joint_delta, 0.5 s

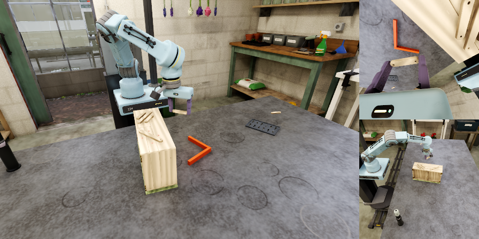R joints 21 49 49 77 -61 83 -129, 656 47 211, 0 0 -100, -71 -71 0, 60. Torso joints 490. Base. Camera 1272 -188 521, -81 34 -48, 40 91 -2

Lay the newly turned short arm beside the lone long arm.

R528535439370507562475498 B500500500
